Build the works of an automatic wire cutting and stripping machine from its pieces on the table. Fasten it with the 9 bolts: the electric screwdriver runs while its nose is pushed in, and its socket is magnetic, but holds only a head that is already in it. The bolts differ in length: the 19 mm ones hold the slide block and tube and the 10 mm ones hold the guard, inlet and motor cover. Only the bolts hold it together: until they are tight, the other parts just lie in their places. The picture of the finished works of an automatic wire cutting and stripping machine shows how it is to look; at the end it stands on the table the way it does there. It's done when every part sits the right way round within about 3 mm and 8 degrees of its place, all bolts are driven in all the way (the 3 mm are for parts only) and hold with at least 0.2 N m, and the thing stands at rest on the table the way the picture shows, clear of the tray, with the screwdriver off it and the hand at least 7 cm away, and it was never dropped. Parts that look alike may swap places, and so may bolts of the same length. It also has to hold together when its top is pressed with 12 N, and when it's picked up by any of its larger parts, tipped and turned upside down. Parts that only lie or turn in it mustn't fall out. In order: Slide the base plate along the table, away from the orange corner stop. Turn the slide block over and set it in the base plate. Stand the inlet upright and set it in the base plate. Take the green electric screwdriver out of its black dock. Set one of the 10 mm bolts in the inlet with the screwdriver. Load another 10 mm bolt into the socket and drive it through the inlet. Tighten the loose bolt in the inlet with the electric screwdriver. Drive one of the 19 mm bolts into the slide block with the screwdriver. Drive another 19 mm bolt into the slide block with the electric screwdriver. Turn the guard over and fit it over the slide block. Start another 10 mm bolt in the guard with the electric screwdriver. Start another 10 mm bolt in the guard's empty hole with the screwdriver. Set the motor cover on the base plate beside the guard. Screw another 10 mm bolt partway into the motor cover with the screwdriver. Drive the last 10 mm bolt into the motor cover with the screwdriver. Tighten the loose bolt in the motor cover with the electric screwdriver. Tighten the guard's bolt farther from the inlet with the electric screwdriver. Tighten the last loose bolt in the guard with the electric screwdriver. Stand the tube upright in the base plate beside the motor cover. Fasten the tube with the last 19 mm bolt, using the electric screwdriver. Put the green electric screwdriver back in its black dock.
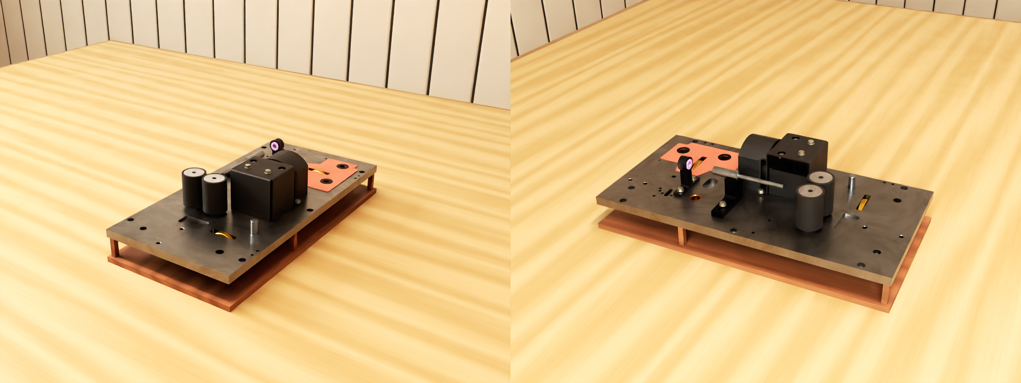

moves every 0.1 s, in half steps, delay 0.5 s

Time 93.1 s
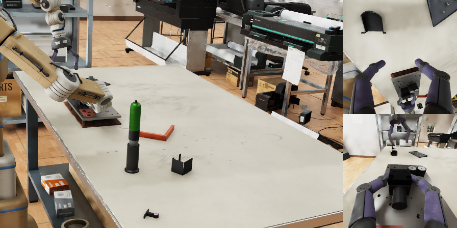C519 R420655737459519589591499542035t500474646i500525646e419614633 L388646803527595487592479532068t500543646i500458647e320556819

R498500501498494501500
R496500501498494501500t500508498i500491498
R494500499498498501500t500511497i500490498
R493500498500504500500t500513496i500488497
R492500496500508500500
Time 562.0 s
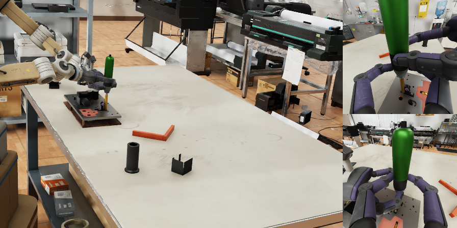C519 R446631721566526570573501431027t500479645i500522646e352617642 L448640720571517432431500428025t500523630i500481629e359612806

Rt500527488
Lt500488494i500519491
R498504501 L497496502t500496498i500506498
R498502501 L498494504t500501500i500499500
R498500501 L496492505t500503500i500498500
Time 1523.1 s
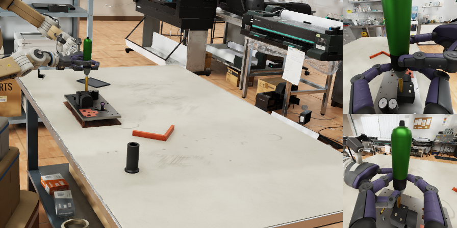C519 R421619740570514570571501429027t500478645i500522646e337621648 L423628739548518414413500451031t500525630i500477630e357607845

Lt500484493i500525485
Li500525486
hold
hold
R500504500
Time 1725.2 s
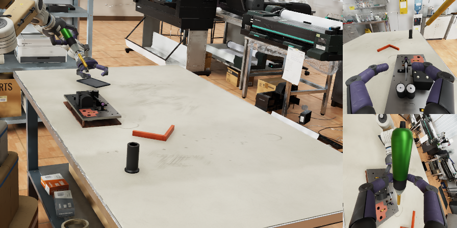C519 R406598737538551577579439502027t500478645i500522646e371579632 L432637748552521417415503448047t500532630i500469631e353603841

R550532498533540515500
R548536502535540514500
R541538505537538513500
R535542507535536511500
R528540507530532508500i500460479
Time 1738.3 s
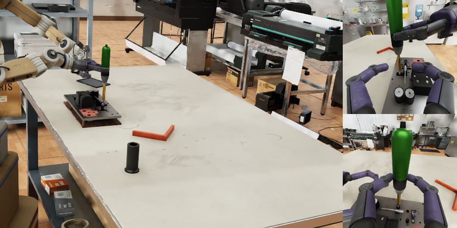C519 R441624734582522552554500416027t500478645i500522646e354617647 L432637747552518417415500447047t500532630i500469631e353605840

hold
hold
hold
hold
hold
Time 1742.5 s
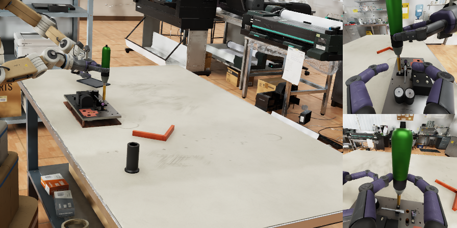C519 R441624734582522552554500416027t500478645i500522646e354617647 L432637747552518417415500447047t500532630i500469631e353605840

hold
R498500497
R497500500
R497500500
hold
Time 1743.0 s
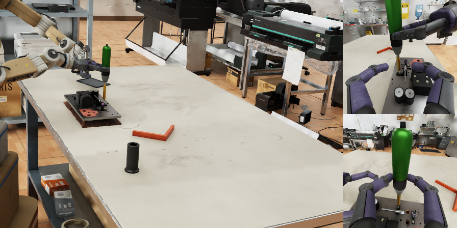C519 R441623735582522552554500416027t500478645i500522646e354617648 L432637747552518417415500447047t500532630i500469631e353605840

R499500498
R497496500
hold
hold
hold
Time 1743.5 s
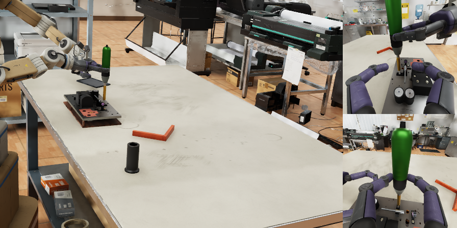C519 R441624734582522552554500416027t500478645i500522646e354617648 L432637747552518417415500447047t500532630i500469631e353605840

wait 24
Rt500527488
hold
hold
R499494498
R500492500
R498490501
R496492501
hold
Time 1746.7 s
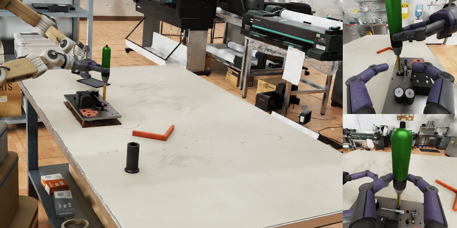C519 R441624734582522552554500416027t500478645i500522646e354617648 L432637747552518417415500447047t500532630i500469631e353605840

R496498498
R496498498
hold
R497498500
hold
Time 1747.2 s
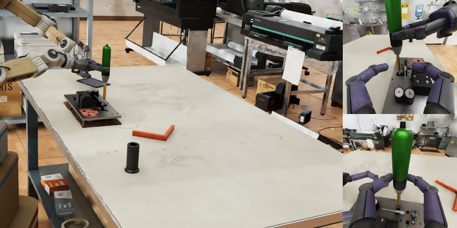C519 R441623735582522552554500416027t500478645i500522646e354617648 L432637747552518417415500447047t500532630i500469631e353605840

R498500501
hold
R497498500
R499498498
R498500497
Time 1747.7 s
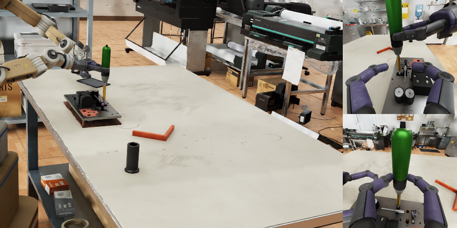C519 R441624734582522552554500416027t500478645i500522646e354617648 L432637747552518417415500447047t500532630i500469631e353605840

R498502497
R496504498
R496504498
R496504498
R497502500
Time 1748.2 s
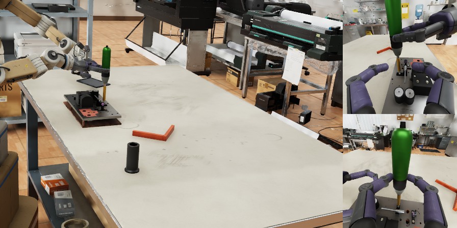C519 R441625735582522552554500416027t500478645i500522646e354617648 L432637747552518417415500447047t500532630i500469631e353605840

hold
R498498501
R499498498
hold
R498498497
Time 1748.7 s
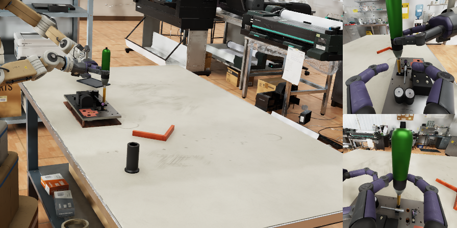C519 R441627734582522552554500416027t500478645i500522646e353618648 L432637747552518417415500447047t500532630i500469631e353605840

hold
R499500498
R497496500
hold
hold
hold
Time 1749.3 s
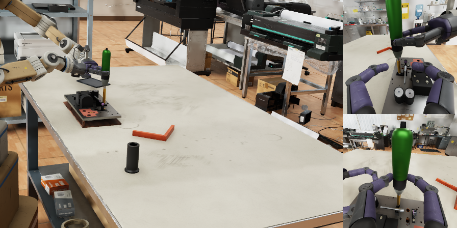C519 R441627734582522552554500416027t500478645i500522646e353618648 L432637747552518417415500447047t500532630i500469631e353605840

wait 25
L503498490
R497500500 L515500477
R497504500 L528500460
R497506500 L535500450
R496508498 L535498450
L531494458
R496508498 L522492469t500496500i500505500
L512494479
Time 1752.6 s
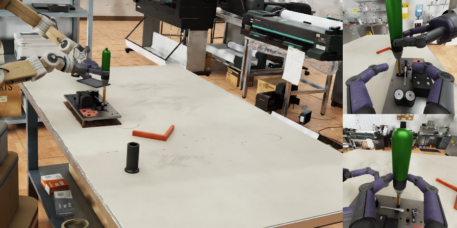C519 R441627734582522552554500416027t500478645i500522646e353618648 L433637745552518417415500447047t500532630i500469631e354605837

L505498489i500505500
R497506500 L502498496t500494500i500505500
Li500505500
Li500505500
R498506501 L497498502t500497500i500505500
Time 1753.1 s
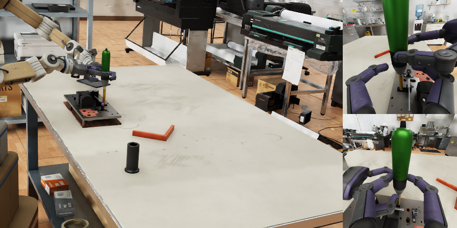C519 R441628734583521552554500416027t500478645i500522646e352619648 L442637734552517416415500447046t500532630i500469631e360605823

Lt500502500i500501500
R499506498 L497498502t500496497i500510495
R499506498 L498498501t500490494i500519489
Lt500484491i500526483
R499508498 Lt500486493i500524486
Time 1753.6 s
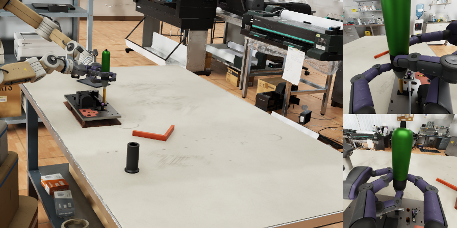C519 R441628734583521552554500416027t500478645i500522646e352619648 L443637733552518417415500447031t500524630i500477631e361605821

Lt500484493i500525486
R499508498 L496496501
Lt500484492
R497508500 Li500525485
L497496500
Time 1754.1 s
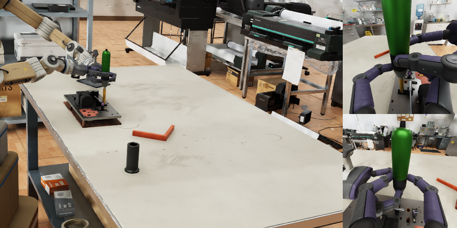C519 R441628734582521553554500416027t500478645i500522646e352619649 L443637733552518417415500447026t500523629i500480629e361605821

L497498500
hold
L497498502
R497508500 L497498502
hold
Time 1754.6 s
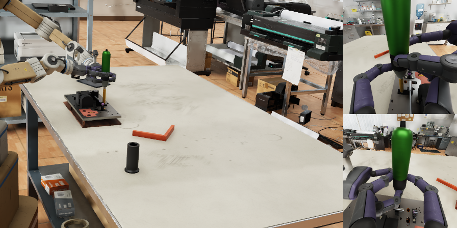C519 R441629734582521553554500416027t500478645i500522646e352619649 L443638733552518417415500447025t500522629i500480630e361605821

L497500500
hold
hold
hold
R499508498
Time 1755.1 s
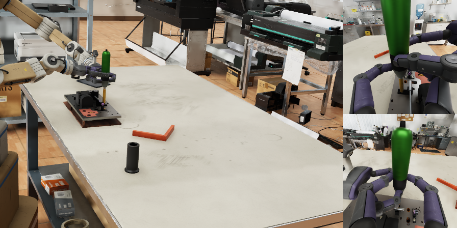C519 R441629734582521553554500416027t500478645i500522646e352619649 L443638733552518417415500447025t500522629i500480630e361605821

L496498501
hold
L496498501
R497508500
hold
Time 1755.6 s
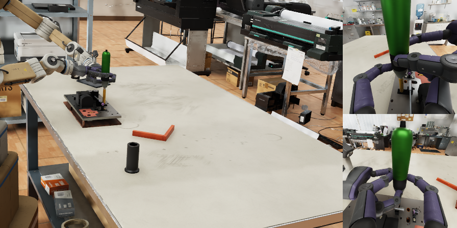C519 R441629734582521552554500416027t500478645i500522646e352619649 L443638733552518417415500447025t500522629i500480630e361605821

L497498500
L497498500
R499508498
R497508500 L496498501
R497508500 L496500501i500526484
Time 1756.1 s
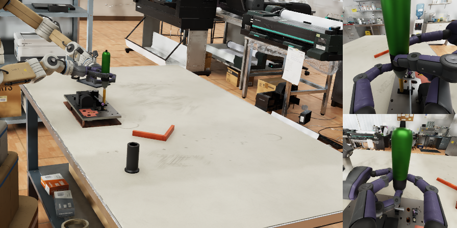C519 R441629734582521553554500416027t500478645i500522646e352619649 L443638733552518417415500447025t500522629i500480630e361605821

hold
R499508498 L497498500
L497498500
hold
hold
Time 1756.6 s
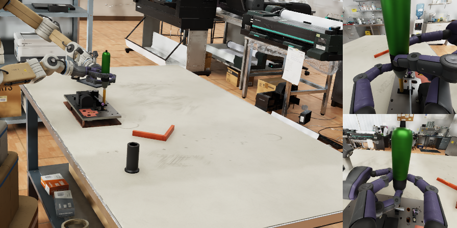C519 R441630734582521553554500416027t500478645i500522646e352619649 L443639733552518417415500447025t500522629i500480630e361605821

hold
hold
Ri500459477 Li500525486
hold
hold
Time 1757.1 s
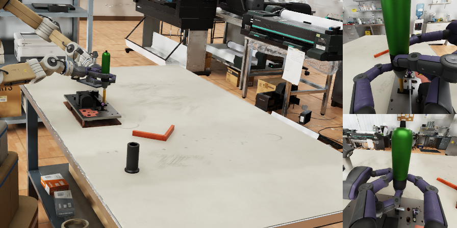C519 R441630734582521553554500416027t500478645i500522646e352619649 L443639733552518417415500447025t500522629i500480630e361606821

hold
hold
hold
hold
hold
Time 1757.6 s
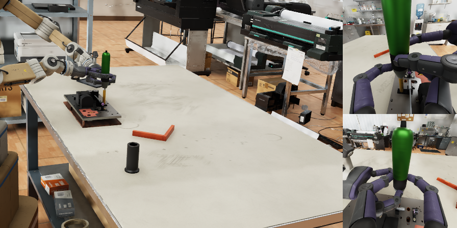C519 R441630734582521553554500416027t500479645i500522646e352619649 L443639733552518417415500447025t500522629i500480630e361606821

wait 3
R500506500 Lt500491495i500515493
R500504500 L496494501t500499500i500502500
R499500498 L496492501t500502500i500499500
R499498498 L495490504t500504500i500497500
R499494498 L493490510t500509501i500492499
R497488500 L487490522t500511501i500489499
R498482501 L479494533t500506500
R498476501 L473496542t500502500i500496500e486498545
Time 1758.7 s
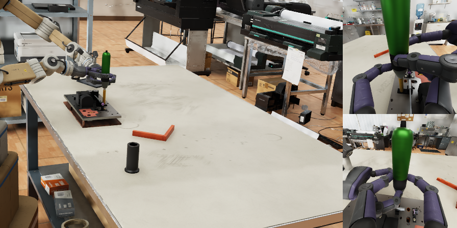C519 R441630734582521553554500416027t500479645i500522646e352619649 L443639733552518417415500447027t500522630i500479631e361605821

R498472501 L469498545t500499499
R496484501 L469496542t500499500
R497490500 L473496537
L482496526
L489498515
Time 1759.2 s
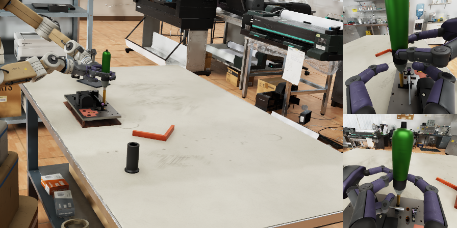C519 R441628734582522552554500416027t500478645i500522646e352619649 L440638738553518417416500446049t500533630i500468630e359606827

hold
hold
hold
hold
hold
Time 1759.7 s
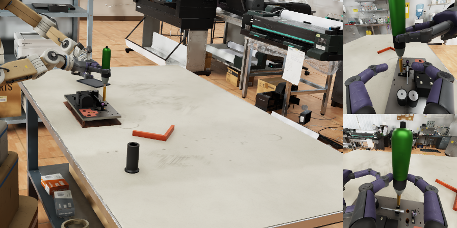C519 R441625734582522552554500416027t500478645i500522646e353618648 L434637747553518417415500447047t500532630i500468630e354605838

hold
hold
hold
hold
hold
hold
hold
hold
hold
hold
hold
hold
hold
hold
hold
hold
hold
L497496500
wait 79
Ri500459477
hold
hold
hold
hold
hold
hold
hold
hold
hold
hold
hold
hold
hold
hold
hold
hold
hold
hold
R496494498 L496496501
R496486498 L493490508496500505500
R496476495 L489482518494500512500
R495456486500498500500e513480481 L480470534488500524500
R491442477500496500500 L474458549484500532500
R487426465500494500500 L468442561479500540500
R481422454500492500500 L465430560479502543500
R478420439500492500500e508452432 L471422548482502536500e475480540
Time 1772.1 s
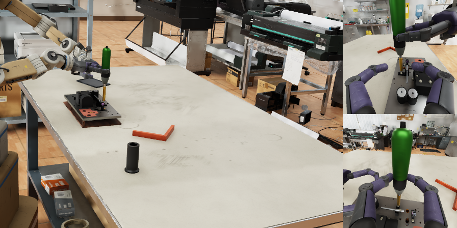C519 R441625734582522552554500416027t500478645i500522646e353618648 L434637748552518417415499447047t500532630i500468630e353605839

R471420430502492499500 L482416533488502524500e479506515
R465430424500492500500 L496420508498502504500e498512494
R461438420500492500500 L508418484506502488500
R462446414500492500500 L522422459514500472500
R463454408500492500500 L528428440521500460500
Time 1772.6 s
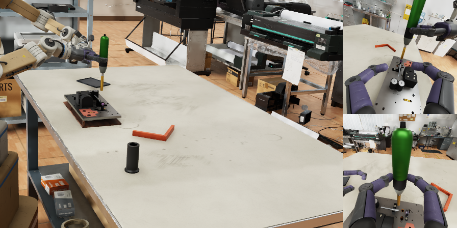C519 R438611728580522555557500418027t500478645i500522646e355612639 L427626761547520414421467449047t500532630i500468630e347599852

R462460404500492500500 L529440434521500457500
R462466404501492502500e428484446 L525452442519500461500
R460476401501492502500e418500459 L517466458513500471500
R458484395500492500500 L511476475510500480500
R459492403499494498500 L503486488
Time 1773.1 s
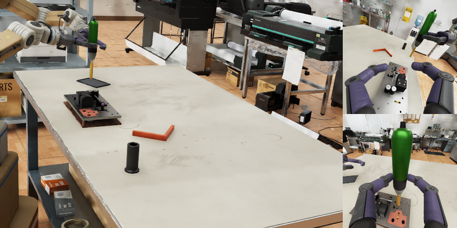C519 R430594708577522560562499422027t500478645i500522646e351598618 L427606762547520414421466449047t500532630i500468630e347598853

R463498416502494499500e414444461 L498494497500500497500
R465506422502492499500e427482481
R463512416500492500500
R461522412500492500500
R459532413500492500500 L498496501
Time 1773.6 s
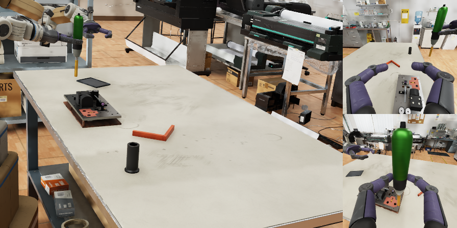C519 R420587683572522566567500426027t500478645i500522646e330589602 L434595749552518416415499447047t500532630i500468630e357594845

R461546417500492497500
R467556420499492498500
R473560433500492500500
R479560444500494500500
R484552457500496500500
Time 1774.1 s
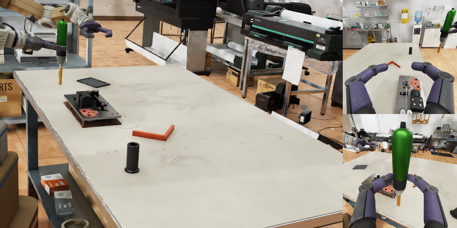C519 R411591661567522571572500431027t500478645i500522646e310586597 L434595748552518416415500447047t500532630i500468630e357594844

R489536471500496500500
R493520483
R495506494
hold
hold
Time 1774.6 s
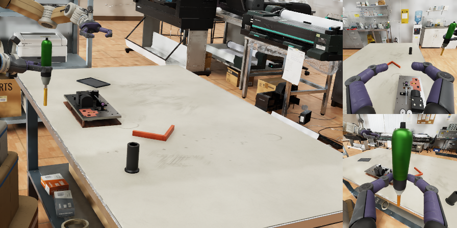C519 R403605642562521575577500436027t500478645i500522646e302590598 L434595748552518416415500447047t500532630i500468630e357594844

hold
hold
hold
B501497502
B502491506
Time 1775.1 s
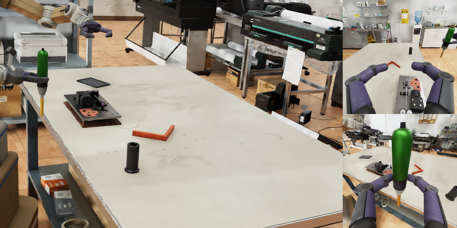C519 R402611638561521576578500438027t500478645i500522646e302589598 L434595748552518417415500447047t500532630i500468630e357594844

B504482511
B507472517
B510463523
B513455528
B515448532
B516442536
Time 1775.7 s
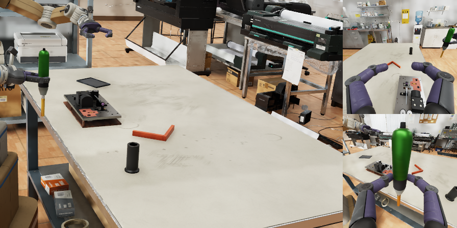C519 R404611637560521577579500438027t500478645i500522646e304589596 L434595747553518417416500446047t500532630i500468630e357594843

B517436540
R497496500 B519433542
B520430543
B520431543
B520432543
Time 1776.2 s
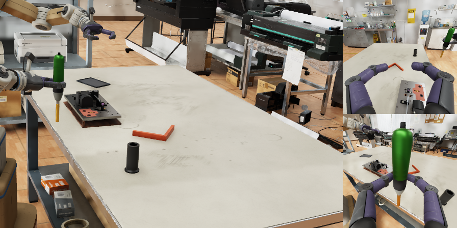C519 R420611625553521582584500446027t500478645i500522646e322589578 L440595738560518422421500438047t500532630i500468630e354594828

B519432543
B518436540
B517439537
B515446533
B513451530
